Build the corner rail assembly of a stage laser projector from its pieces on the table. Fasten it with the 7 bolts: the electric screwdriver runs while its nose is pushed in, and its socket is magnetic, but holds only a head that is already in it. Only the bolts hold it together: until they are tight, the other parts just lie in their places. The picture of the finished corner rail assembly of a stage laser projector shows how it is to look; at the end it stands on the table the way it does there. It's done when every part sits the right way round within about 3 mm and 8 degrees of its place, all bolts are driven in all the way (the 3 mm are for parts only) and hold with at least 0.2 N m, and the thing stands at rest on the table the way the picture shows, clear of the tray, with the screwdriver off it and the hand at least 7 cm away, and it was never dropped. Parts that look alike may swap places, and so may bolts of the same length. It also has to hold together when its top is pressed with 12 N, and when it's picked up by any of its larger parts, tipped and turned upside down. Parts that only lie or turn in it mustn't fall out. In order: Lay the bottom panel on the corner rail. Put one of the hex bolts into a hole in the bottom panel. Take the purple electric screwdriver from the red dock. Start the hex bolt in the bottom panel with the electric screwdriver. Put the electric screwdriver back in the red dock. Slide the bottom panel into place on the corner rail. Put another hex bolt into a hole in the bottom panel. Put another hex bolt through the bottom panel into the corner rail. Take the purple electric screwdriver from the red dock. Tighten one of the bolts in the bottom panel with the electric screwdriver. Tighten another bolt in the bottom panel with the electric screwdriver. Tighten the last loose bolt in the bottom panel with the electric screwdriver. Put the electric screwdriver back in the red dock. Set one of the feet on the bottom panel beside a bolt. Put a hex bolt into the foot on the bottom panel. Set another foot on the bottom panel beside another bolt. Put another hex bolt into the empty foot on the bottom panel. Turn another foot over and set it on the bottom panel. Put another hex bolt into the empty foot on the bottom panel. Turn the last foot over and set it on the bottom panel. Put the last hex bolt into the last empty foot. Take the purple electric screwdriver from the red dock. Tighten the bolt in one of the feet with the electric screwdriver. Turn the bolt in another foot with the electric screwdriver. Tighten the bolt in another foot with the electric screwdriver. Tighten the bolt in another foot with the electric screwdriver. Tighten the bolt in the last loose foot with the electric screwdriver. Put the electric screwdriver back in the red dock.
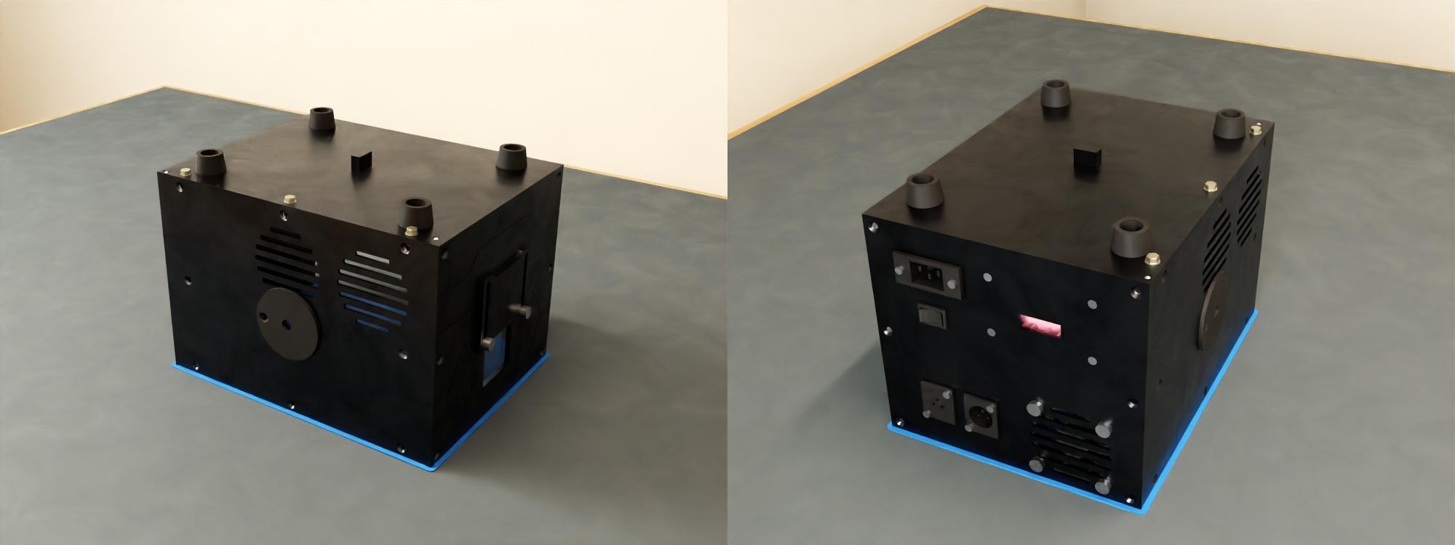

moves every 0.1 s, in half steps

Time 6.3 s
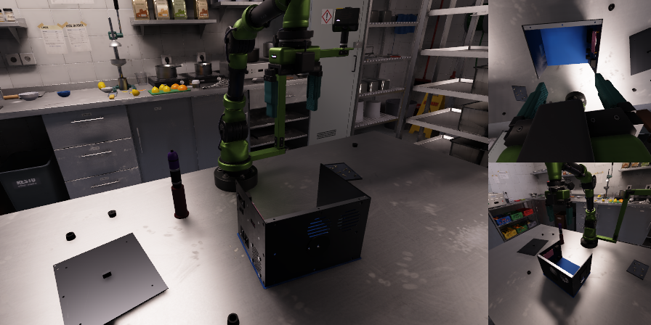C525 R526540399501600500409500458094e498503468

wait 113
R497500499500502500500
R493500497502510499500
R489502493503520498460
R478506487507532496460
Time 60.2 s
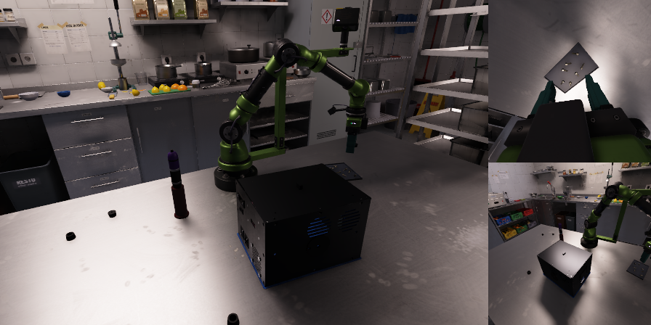C525 R602606499501600500458500409059e534514483

hold
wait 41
R500500500500496500500
R501500497500490500500
R501502495500482500500
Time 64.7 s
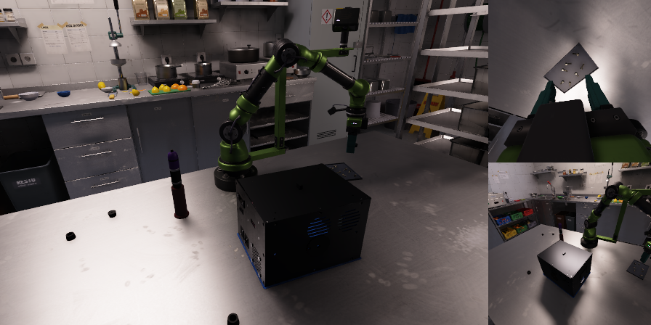C525 R602605499501600500461500408059e534514483

R504504491500470500500
R503508486502460499478
R503512482502452499500
R503518482500446500500
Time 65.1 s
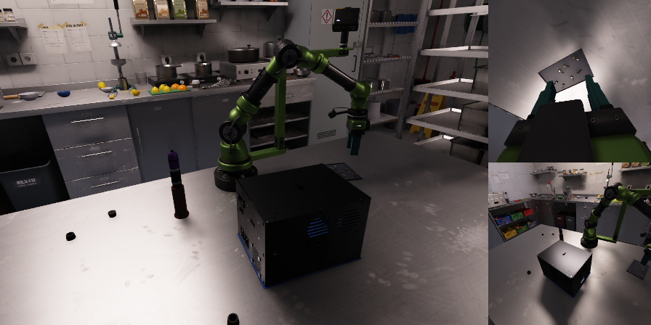C525 R603607497501600501483501402059e535515480

R503520482500446500500
R503522482500446500500
R505524481500446500500
R504526484500444500500
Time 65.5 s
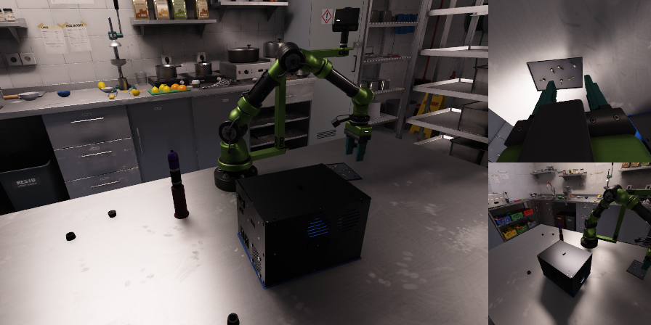C525 R604612492500600501528501404048e537518476

R503528482499446498500
R501530483500448500500
R504530484500454500500
R503526486500460500500
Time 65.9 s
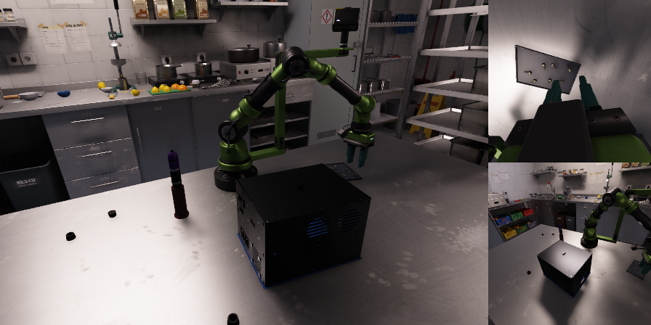C525 R604617489500600501559501419037e540521472

R501520490499470498500
R501516495499480498500
R501510497500490500500
hold
